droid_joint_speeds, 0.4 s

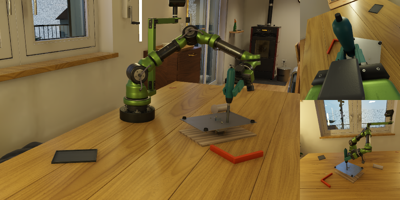R joints -45 53 -50 77 -52 102 80, 447 -48 949, -22 -85 -48, -97 25 0, 30. Camera 716 -1305 1244, -43 87 -26, 90 45 1

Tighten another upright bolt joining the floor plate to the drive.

[-0.01, -0.01, -0.01, -0.01, -0.02, 0.01, -0.02, 1.00]
